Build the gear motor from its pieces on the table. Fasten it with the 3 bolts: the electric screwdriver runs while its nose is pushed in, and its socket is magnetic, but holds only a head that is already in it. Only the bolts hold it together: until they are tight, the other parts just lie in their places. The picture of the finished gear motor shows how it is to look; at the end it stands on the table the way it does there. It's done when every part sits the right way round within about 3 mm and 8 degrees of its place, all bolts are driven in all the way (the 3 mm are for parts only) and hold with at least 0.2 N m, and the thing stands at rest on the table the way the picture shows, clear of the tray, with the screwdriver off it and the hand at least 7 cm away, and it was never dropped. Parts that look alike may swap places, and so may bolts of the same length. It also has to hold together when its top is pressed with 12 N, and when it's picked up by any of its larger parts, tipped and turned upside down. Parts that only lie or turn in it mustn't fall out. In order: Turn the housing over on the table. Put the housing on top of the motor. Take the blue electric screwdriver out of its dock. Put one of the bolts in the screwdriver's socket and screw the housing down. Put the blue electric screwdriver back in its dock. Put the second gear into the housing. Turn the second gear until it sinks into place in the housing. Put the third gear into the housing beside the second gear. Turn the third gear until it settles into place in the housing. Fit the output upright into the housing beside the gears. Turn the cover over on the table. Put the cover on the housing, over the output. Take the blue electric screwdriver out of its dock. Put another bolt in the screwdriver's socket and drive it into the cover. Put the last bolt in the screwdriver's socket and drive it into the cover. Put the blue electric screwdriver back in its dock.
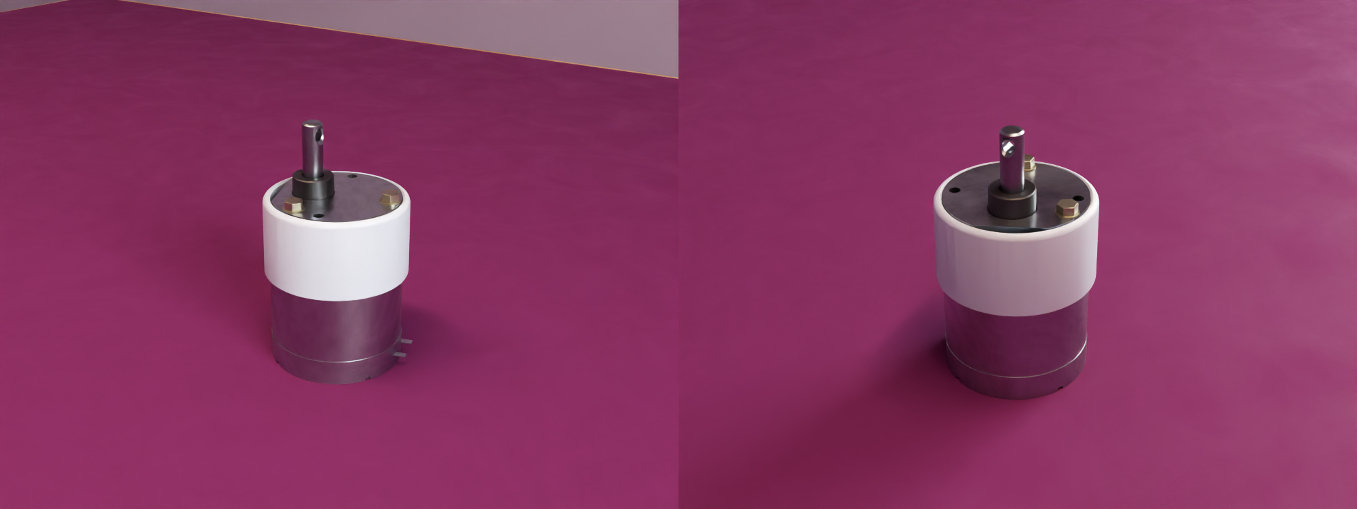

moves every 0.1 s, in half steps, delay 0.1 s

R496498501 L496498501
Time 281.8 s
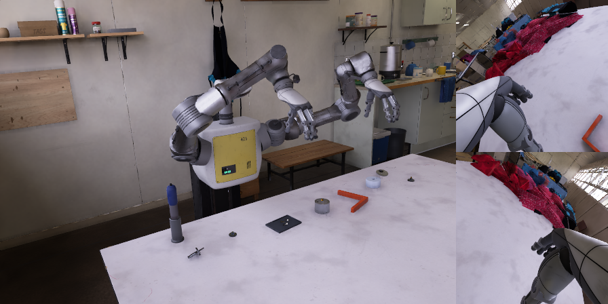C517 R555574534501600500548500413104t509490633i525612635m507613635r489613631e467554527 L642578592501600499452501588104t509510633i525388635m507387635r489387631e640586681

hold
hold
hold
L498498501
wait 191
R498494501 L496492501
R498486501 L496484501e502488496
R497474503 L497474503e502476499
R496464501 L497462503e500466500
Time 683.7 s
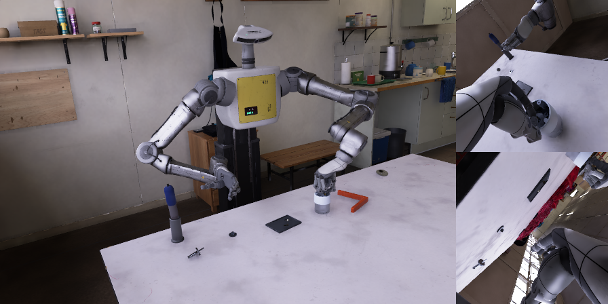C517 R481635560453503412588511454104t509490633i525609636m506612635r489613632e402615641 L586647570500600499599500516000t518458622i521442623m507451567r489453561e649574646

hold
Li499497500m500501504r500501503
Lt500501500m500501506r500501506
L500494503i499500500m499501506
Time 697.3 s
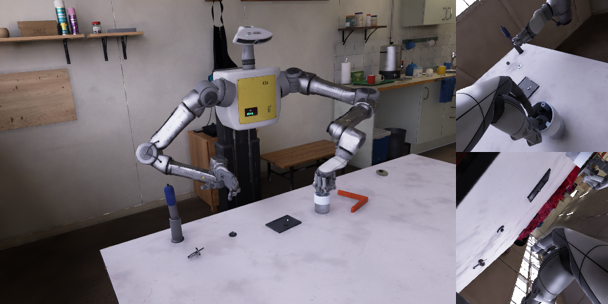C517 R481635560453503412588511454104t509490633i525609636m506612635r489613632e401616641 L586645570499600499595502531000t518461622i519437624m507453580r489456571e652572648

L500510503
L500504503
Lt500497499i500503499m500500499r500500499
L501500502t500495499i500505498m500500497r500500497
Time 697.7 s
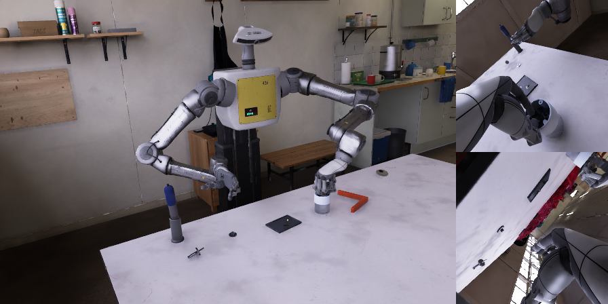C517 R481635560453503412588511454104t509490633i525609636m506612635r489613632e401616641 L586647570499600499595502531000t518461622i519437624m507453580r489456571e651574648

Lt501493498i501507497m500500496
Lt500494498i501506497r500500497
Lt500494498i501505498m500500497r500500497
Lt500498500i500501501m500500497r500500497
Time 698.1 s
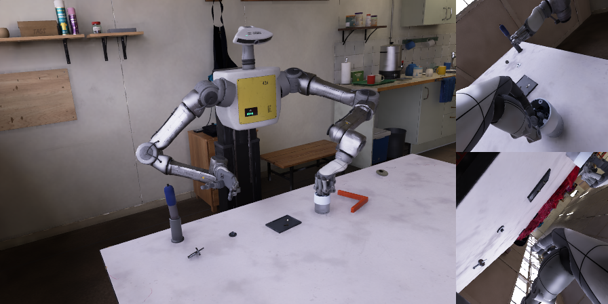C517 R481635560453503412588511454104t509490633i525609636m506612635r489613632e401616641 L586648570499600499595502531000t519457621i520441621m507453576r489456568e651574648

Lt500498500m500500497r500500497
Lm500499497r500499498
Lt500497499i500502499m500499499
Li500502499
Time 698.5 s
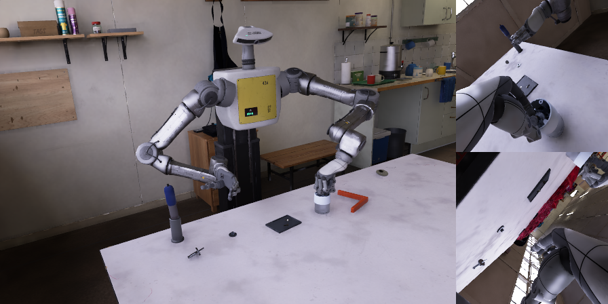C517 R481635560453503412588511454104t509490633i525609636m506612635r489613632e401616641 L586647570499600499595502531000t519457621i520442622m507452572r489456564e651574648

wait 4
L500498503
L500496503
L500494503
L500494503t500497499
L500494503t500496499
L500494503t500496499i500503499m500500499
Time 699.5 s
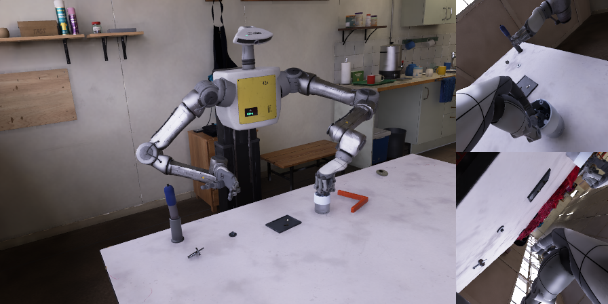C517 R481635560453503412588511454104t509490633i525609636m506612635r489613632e401616641 L586647570499600499595502531000t519456621i520442622m507452572r489455564e651573648

L500492503t500495498i500504498r500499499
Lt500494498i501505498m500500498r500499498
Lt500493498i501506498m500500497r500499497
L503498503500498500500t500493498
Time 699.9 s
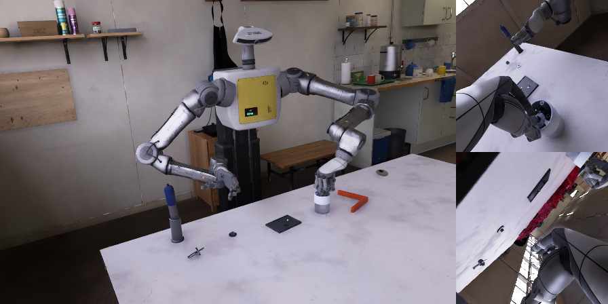C517 R481635560453503412588511454104t509490633i525609636m506612635r489613632e401616641 L586646570499600499595502531000t519456622i520442622m507452571r489455563e651573648

L503498503500486500500m500499498r500499498
L503500503500472500500t501492497i502507497
L501500504500466500500t501492497
L501498504500464500500t501492496e511494514
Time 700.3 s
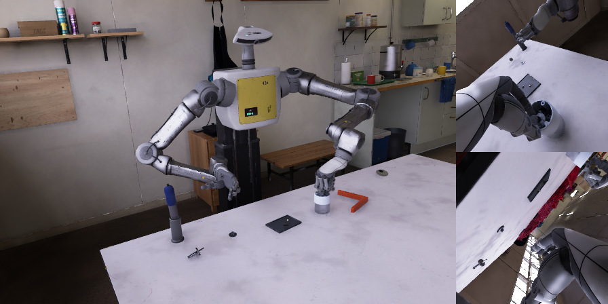C517 R481635560453503412588511454104t509490633i525609636m506612635r489613632e401616641 L586646570499600499592501540000t519455622i520443623m507451568r489454560e653572650

L501498504500466500500t501492496
L501500504497466500500t501492496i500508496
L499500506497464500500t501492496
L499500506498466501500t501492496
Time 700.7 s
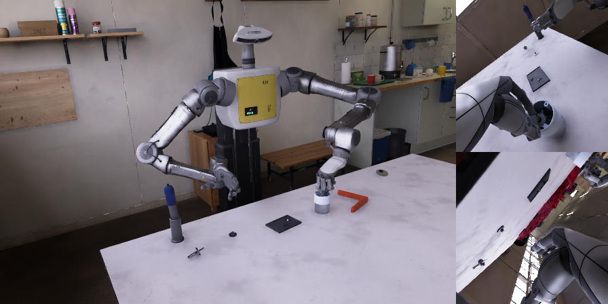C517 R481635560453503412588511454104t509490633i525609636m506612635r489613632e402616641 L586646570499600499579501561000t519455623i521443624m507451568r489453560e655572653

L500500503500478500500t501492496
L500502503t501492496
hold
hold
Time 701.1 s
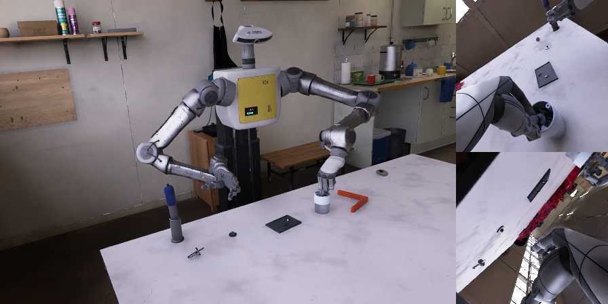C517 R481635560453503412588511454104t509490633i525609636m506612635r489613632e402616641 L586646570500600499568501574000t519455622i519443624m507451568r489453560e656577656

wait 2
Lt501492497
Lt501495498i501505498
Lt500499500i500501500
Lt500501500i500499500
hold
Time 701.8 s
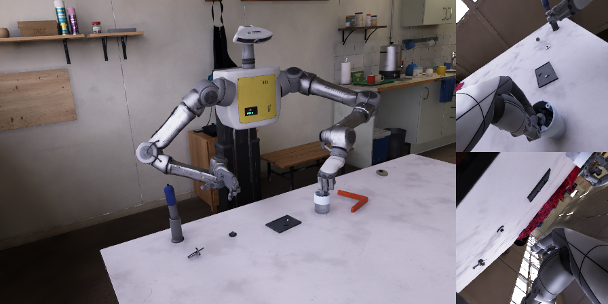C517 R481635560453503412588511454104t509490633i525609636m506612635r489613632e402616641 L586646570500600499568501573000t519456622i519443624m507451568r489453560e656577656

Lt500502500i500498500
Lt500502500i500498500m500500501r500501501
Lt499505500i499495500m500500502r500501503
Lm500502507r500501506
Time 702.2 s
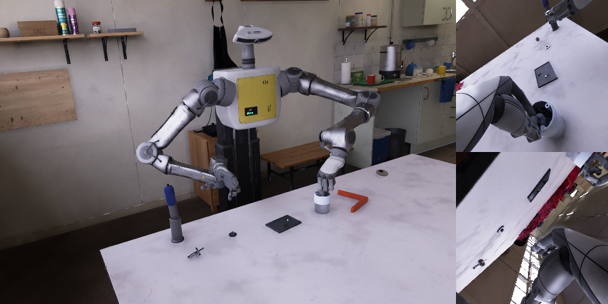C517 R481635560453503412588511454104t509490633i525609636m506612635r489613632e402616641 L586647570500600499568501573000t518457623i520441623m507451568r489454560e656577656

Lm500501504r500501506
Lm500503505r500501506
Lm500502504r500502505
L500494503m500502504
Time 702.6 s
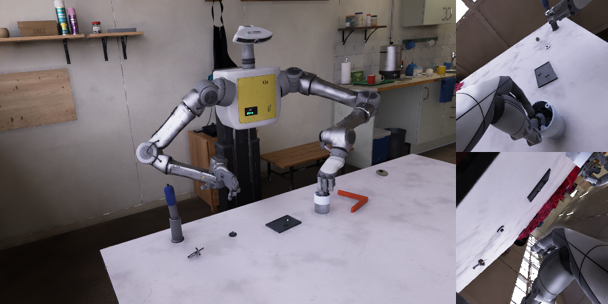C517 R481635560453503412588511454104t509490633i525609636m506612635r489613632e402616641 L586647570500600499568501573000t518461623i519437624m507453573r489455567e656577656

L503488500m500500502r500501502
L507480497m500499502r500500501
L511476491
L514478489m500499502
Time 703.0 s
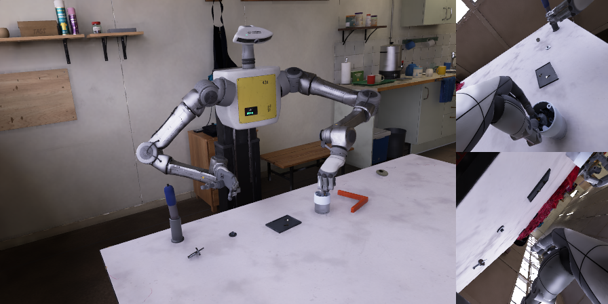C517 R481635560453503412588511454104t509490633i525609636m506612635r489613632e402616641 L587645570500600499568501573000t518462623i519437624m507455577r489457571e656576656

L512486490
L508492494m499499502
hold
hold
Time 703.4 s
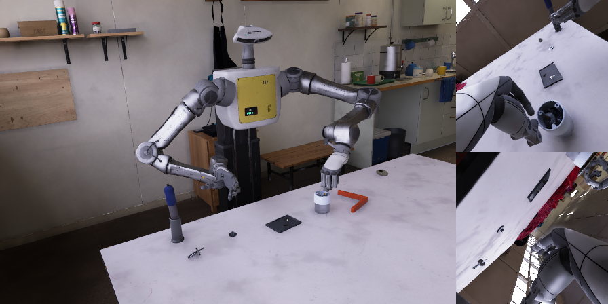C517 R481635560453503412588511454104t509490633i525609636m506612635r489613632e402616641 L589642567500600499568501573000t518462623i519437624m507454579r489457571e656573655

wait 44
L500498500
L500502490501496502500
L497504474506492501500
L492508455510486500500
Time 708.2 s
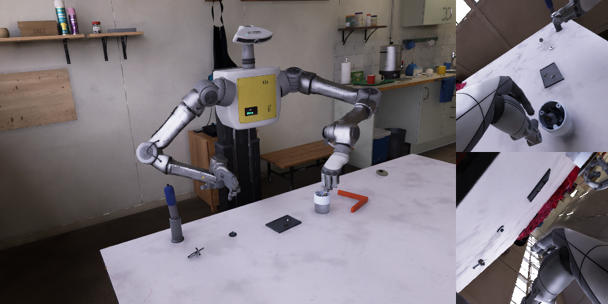C517 R481635560453503412588511454104t509490633i525609636m506612635r489613632e402616641 L589642566499600499567501574000t518462623i519436624m506453580r489457571e656573654

L488510440513482500500e452496441
L487512433513482500500
L491508441511484501500
L493506459507488499500
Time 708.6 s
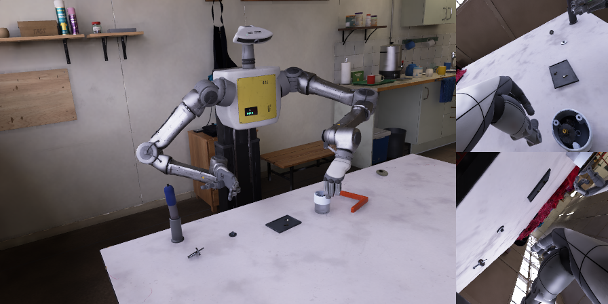C517 R481635560453503412588511454104t509490633i525609636m506612635r489613632e402616641 L587644555498600508559494581000t518462623i519436624m506453580r489457571e647573643

L498504478504492499500
L499500493
hold
hold
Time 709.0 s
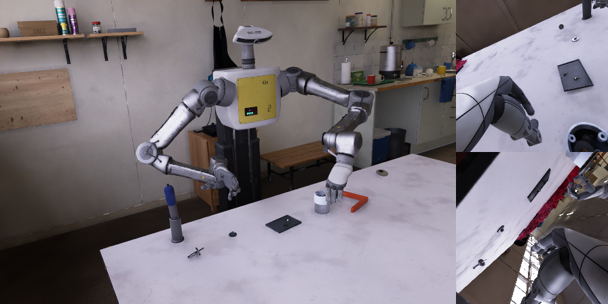C517 R481635560453503412588511454104t509490633i525609636m506612635r489613632e402616641 L586646549497599513554490584000t518462623i519436624m506453580r489457571e641573638

hold
L501498502
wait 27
Li500501501
Lt501497496i500501504
Lt503491487i499504510
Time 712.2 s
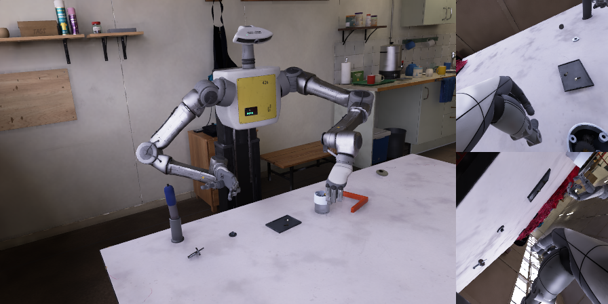C517 R481635560453503412588511454104t509490633i525609636m506612635r489613632e402616641 L586646549498599512554491584001t518462623i519436624m506453580r489457571e641573638

Lt504490474i500511509
Lt504492470i500512505
Lt502499478
Lt501501487
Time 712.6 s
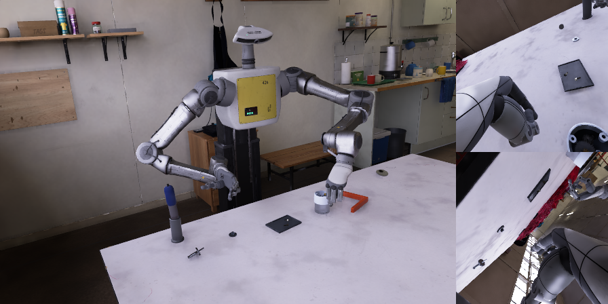C517 R481635560453503412588511454104t509490633i525609636m506612635r489613632e402616641 L586646549498599512554491584000t522450599i518444635m506453580r489457571e641573638

Lt500503496
Lt500501498
hold
hold
L499494506
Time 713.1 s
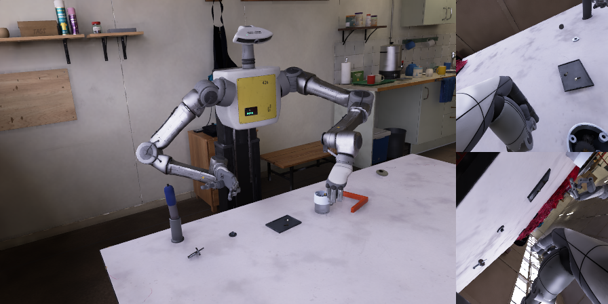C517 R481635560453503412588511454104t509490633i525609636m506612635r489613632e402616641 L586646549498599512554491584000t523452587i519448634m506453580r489457571e641573638

L500486510497500500500
L501478520494500499500
L502474537492500499500
L502476560492500499500
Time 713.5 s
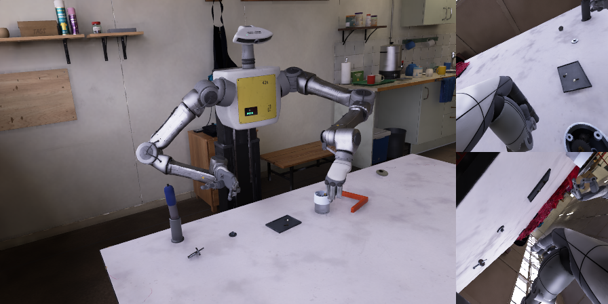C517 R481635560453503412588511454104t509490633i525609636m506612635r489613632e402616641 L586643551498599510554493584000t523452587i519448634m506453580r489457571e644572640

L501482581489500499500
L499490588489500499500
L499500585489500499500
L498508568493500501500
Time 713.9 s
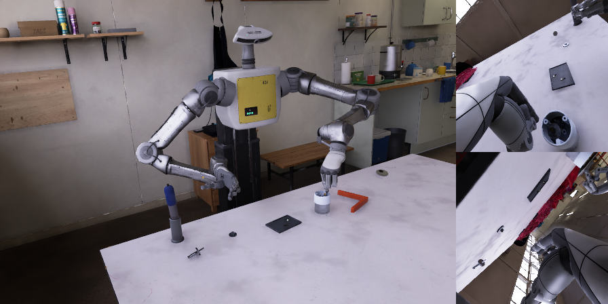C517 R481635560453503412588511454104t509490633i525609636m506612635r489613632e401616641 L586639566500600501553499585000t523452587i519448634m506453580r489457571e654574652

L498510545496500501500
L498508522
hold
L499500506
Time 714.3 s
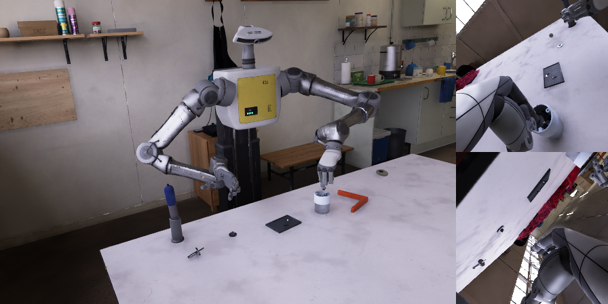C517 R481635560453503412588511454104t509490633i525609636m506612635r489613632e402616641 L585641574500600498553502585000t523452587i519448634m506453580r489457571e658579660

hold
hold
L501498502
hold
hold
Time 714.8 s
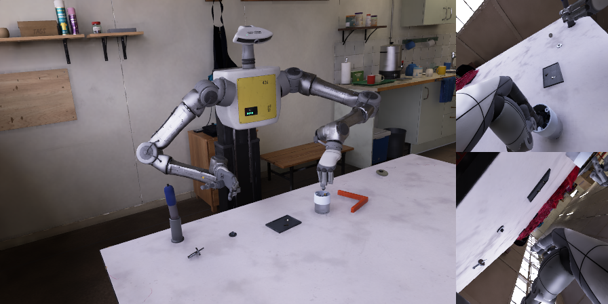C517 R481635560453503412588511454104t509490633i525609636m506612635r489613632e402616641 L585641574500600498553502585000t523452587i519448634m506453580r489457571e658578660

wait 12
L500502503
L500508503
L500514503
L501518502
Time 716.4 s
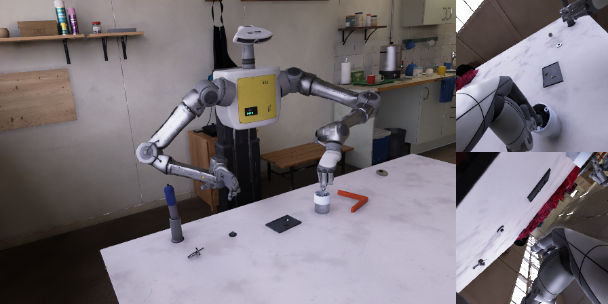C517 R481635560453503412588511454104t509490633i525609636m506612635r489613632e402616641 L585643574499600499553501585000t523452587i519448634m506453580r489457571e658579660

L501518502e496506498
L501516502
L501510502
L500506503
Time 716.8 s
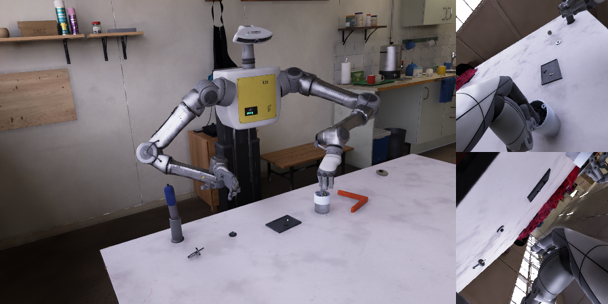C517 R481635560453503412588511454104t509490633i525609636m506612635r489613632e402616641 L586646574500600499553501585000t523452587i519448634m506453580r489457571e657581660

L500502503
L500502503i500497501
L498502501
hold
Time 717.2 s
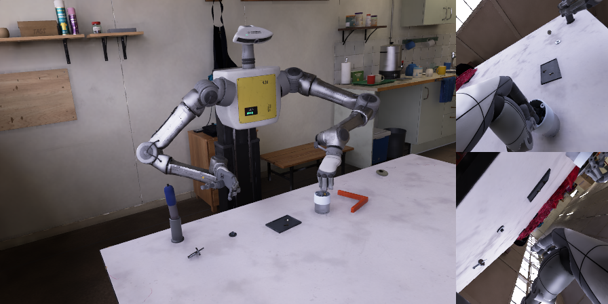C517 R481635560453503412588511454104t509490633i525609636m506612635r489613632e402616641 L586647574499600498553502585000t523452587i519449634m506453580r489457571e657581660

L497502500i499497501
hold
L496500501
hold
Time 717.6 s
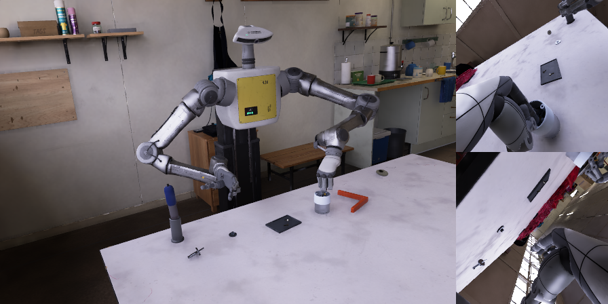C517 R481635560453503412588511454104t509490633i525609636m506612635r489613632e402616641 L585647574499600498553502585000t523452587i519450634m506453580r489457571e657582660

L497500500
L499500498
L496500498
Li500501500
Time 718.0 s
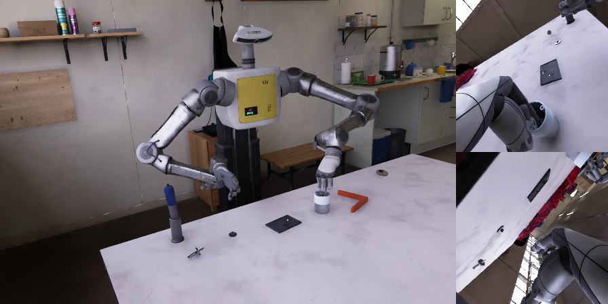C517 R481635560453503412588511454104t509490633i525609636m506612635r489613632e402616641 L584647573499600499553501585000t523452587i518447635m506453580r489457571e656582660

L497500500
L498498501i500502499
L497498500500502500500
hold
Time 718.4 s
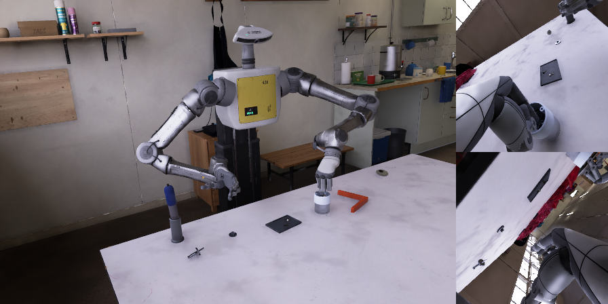C517 R481635560453503412588511454104t509490633i525609636m506612635r489613632e402616641 L584647573500600499553501585000t523452587i519449634m506453580r489457571e656582659

L497498500
L497498500
hold
hold
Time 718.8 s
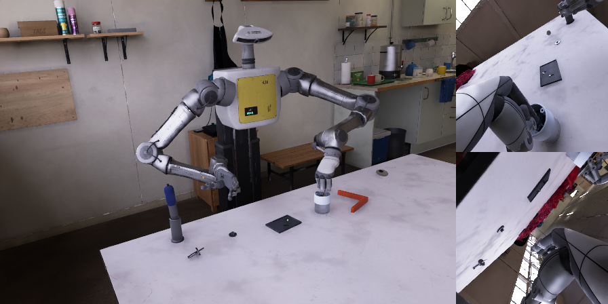C517 R481635560453503412588511454104t509490633i525609636m506612635r489613632e402616641 L583647572500600499554501584000t522452587i519450634m506453580r489457571e655582658

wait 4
L500494503
L500488503
L501480502
L504474499i500498501
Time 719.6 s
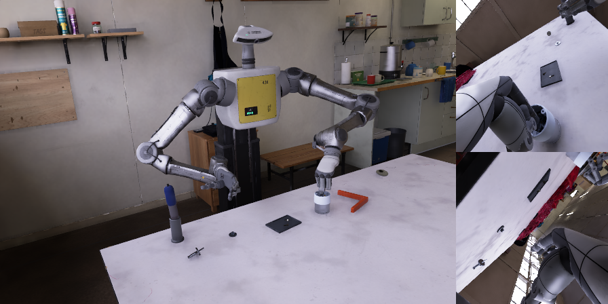C517 R481635560453503412588511454104t509490633i525609636m506612635r489613632e402616641 L583646572500600499554501584000t522452587i519450634m506453580r489457571e656581658

L512472496
L518474491
L518480491
L514486492
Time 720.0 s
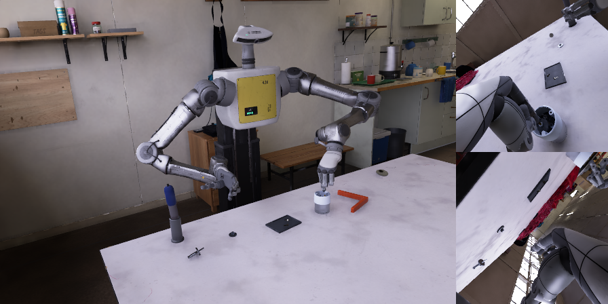C517 R481635560453503412588511454104t509490633i525609636m506612635r489613632e402616641 L586641571500600499554501584000t523452587i519449634m506453580r489457571e657577658

L507492497
hold
hold
hold
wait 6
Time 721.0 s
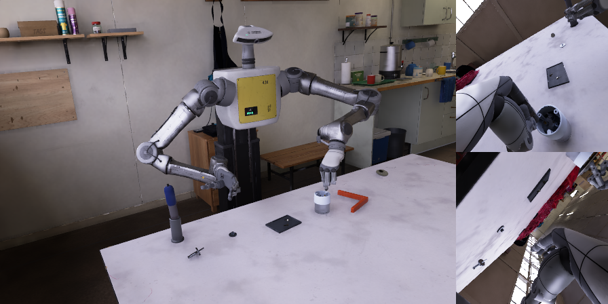C517 R481635560453503412588511454104t509490633i525609636m506612635r489613632e402616641 L587640570500600499554501584000t523452587i519449634m506453580r489457571e657575657

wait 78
Ri499503499m500493500r500499500
Ri496503499m499472494r499479500
Ri493503499m499446474r499445484
Ri493502499m500444451r500436457
Rm501465457r501454442
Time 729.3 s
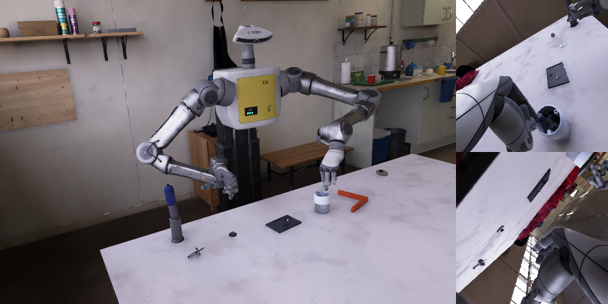C517 R481635560453503412588511454085t509490633i520612635m505570621r488573625e402616641 L587640570500600499554501584000t523452587i519449634m506453580r489457571e657575657

Rr502483456
Rm501497492
Rm500499494r500501494
hold
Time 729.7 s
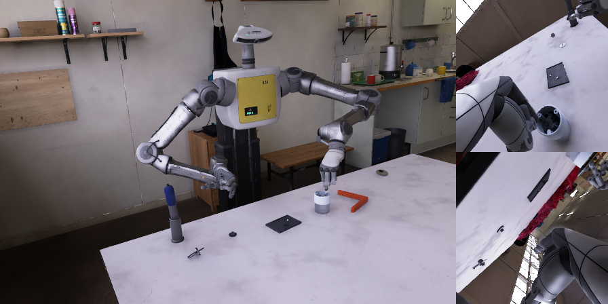C517 R481635560453503412588511454073t509490633i517611635m507547585r490543572e402616641 L587640570500600499554501584000t523452587i519449634m506453580r489457571e657575657

hold
hold
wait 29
L505496506500498500500
L513494513
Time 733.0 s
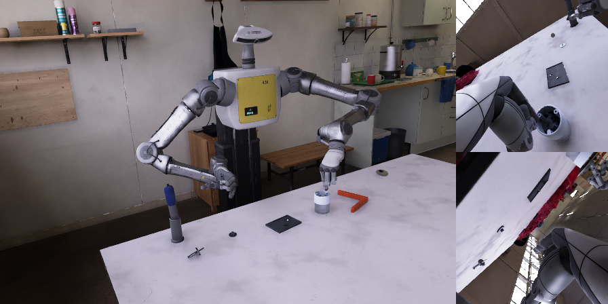C517 R481635560453503412588511454073t509490633i517611635m506547581r489544571e402616641 L587640570500600499554501584000t523452587i519449634m506453580r489457571e657575657

L528488521500494500500
L543482532500490500500
L559478545500488500500
L571474556500486500500
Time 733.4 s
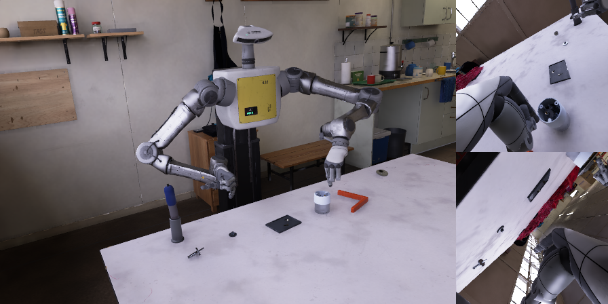C517 R481635560453503412588511454073t509490633i517611635m506547581r489544571e402616641 L593637574500600499549501587000t523452587i519449634m506453580r489457571e661574663

L579470560500484500500e543464576
L580470561502484499500
L583468559502484499500
L582468557502484499500
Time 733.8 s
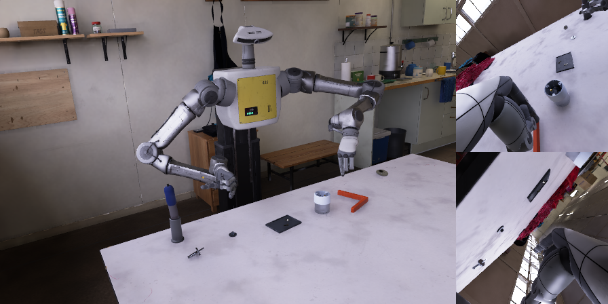C517 R481635560453503412588511454073t509490633i517611635m506547581r489544571e401616641 L609631586500600498539501592000t523452587i519449634m506453580r489457571e670568679

L584468556500484500500
L583466559501484502500
L583464559501484502500
L582464557502484499500
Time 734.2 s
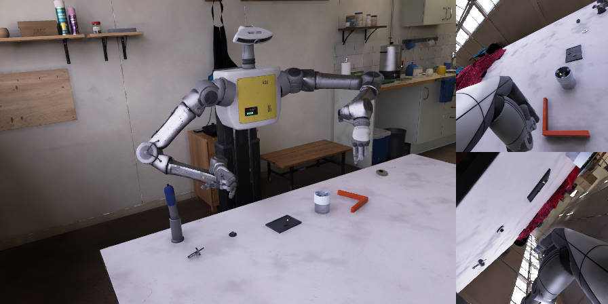C517 R481635560453503412588511454073t509490633i517611635m506547581r489544571e401616641 L627624598500600498528502596000t523452587i519449634m506453580r489457571e675559697

L580468559502484499500
L580468561502484499500e499438578
L579468563500484500500
L579468563500484500500
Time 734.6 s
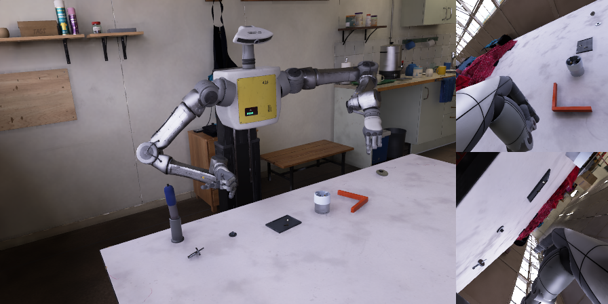C517 R481635560453503412588511454073t509490633i517611635m506547581r489544571e402616641 L644618610501600499517501599000t523452587i519449634m506453580r489457571e676548714

L573472559501484502500
L566474550503486500500
L550480537502490499500
L532484523502494499500
